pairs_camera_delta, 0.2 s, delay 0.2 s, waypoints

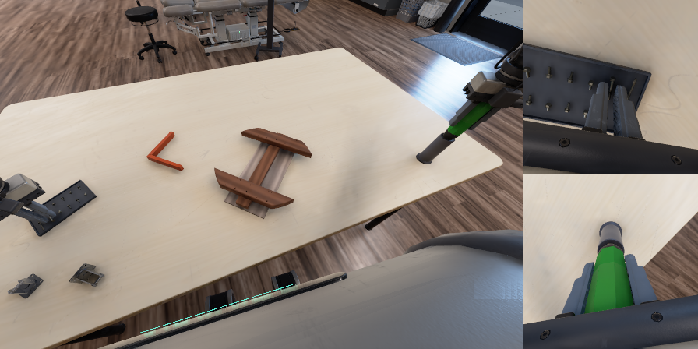R 556 -143 514, 0 57 82, 94 28 -20, 33. L -579 111 499, 0 57 82, -59 66 -46, 8. Base. Head -15 55. Camera 494, 0 -57 -82

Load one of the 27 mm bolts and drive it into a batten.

R: position x=-1 y=+1 z=+2 rotation rx=-0.4 ry=-0.2 rz=-0.5 grip=-33 | L: position x=+0 y=+4 z=+5 rotation rx=+0.0 ry=-0.1 rz=-0.1 grip=-1 | base forward=-1 left=+0 turn_left=+0.0 | head pan=+0.1 tilt=+0.0
